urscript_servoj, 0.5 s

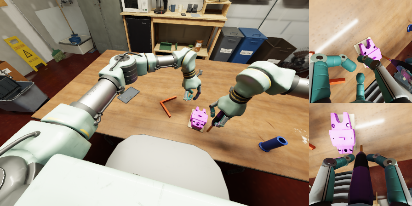R joints 97 51 -96 125 -120 105 -5, 406 -223 138, 0 0 -100, -70 -72 0, 35, tips 0 -25 147, 22 13 147, -22 13 146. L joints 88 2 -92 63 -97 82 -62, 545 -125 111, -11 -41 -91, -7 -91 42, 10, tips 0 0 147, 16 -9 108, -16 -10 108. Torso joints 294. Base. Camera 101 15 564, 61 14 -78, 22 -98 0
servoj([1.6987, 0.8821, -1.6740, 2.1766, -2.0956, 1.8389, -0.0897]) # right
rq_move(193) # right
set_thumb([0.000, -0.025, 0.147]) # right
set_index([0.022, 0.013, 0.147]) # right
set_middle([-0.022, 0.013, 0.146]) # right
servoj([1.5281, 0.0416, -1.6036, 1.1060, -1.6843, 1.4351, -1.0796]) # left
rq_move(238) # left
set_thumb([0.000, 0.000, 0.147]) # left
set_index([0.016, -0.009, 0.108]) # left
set_middle([-0.016, -0.010, 0.108]) # left
set_torso([0.294])
set_base([0.000, 0.000, 0.0000])

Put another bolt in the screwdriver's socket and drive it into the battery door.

servoj([1.6758, 0.8834, -1.6832, 2.1757, -2.1143, 1.8205, -0.0833]) # right
rq_move(194) # right
set_index([0.022, 0.012, 0.147]) # right
set_middle([-0.021, 0.012, 0.147]) # right
rq_move(237) # left
set_thumb([0.000, 0.000, 0.146]) # left
set_index([0.017, -0.009, 0.109]) # left
